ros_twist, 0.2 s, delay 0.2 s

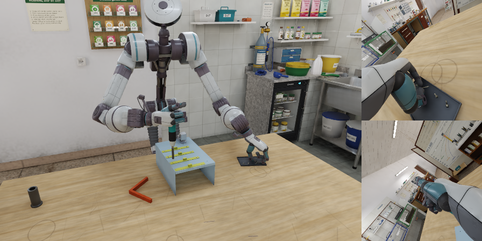R 782 -93 376, -5 100 4, 100 5 3, 0, tips 84 118 98, 32 50 84, 7 50 84. L 746 346 2, 5 2 -100, -73 -69 -5, 0, tips 24 -45 133, 27 -71 135, 9 -54 93. Base. Camera 1755 -470 752, -88 30 -37, 33 94 -1

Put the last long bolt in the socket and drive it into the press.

right_twist: {linear: {x: 0.000, y: 0.000, z: 0.000}, angular: {x: 0.00, y: 0.00, z: 0.00}}
right_gripper: {position: 0.000}
right_thumb: {thumb_x: 0.000, thumb_y: 0.000, thumb_z: 0.000}
right_index: {index_x: 0.000, index_y: 0.000, index_z: 0.000}
right_middle: {middle_x: 0.000, middle_y: 0.000, middle_z: 0.000}
left_twist: {linear: {x: -0.002, y: -0.001, z: -0.004}, angular: {x: 0.00, y: 0.00, z: 0.00}}
left_gripper: {position: 0.000}
left_thumb: {thumb_x: 0.000, thumb_y: -0.020, thumb_z: 0.000}
left_index: {index_x: -0.004, index_y: 0.024, index_z: -0.003}
left_middle: {middle_x: 0.000, middle_y: 0.000, middle_z: 0.000}
cmd_vel: {linear: {x: 0.000, y: 0.000}, angular: {z: 0.00}}
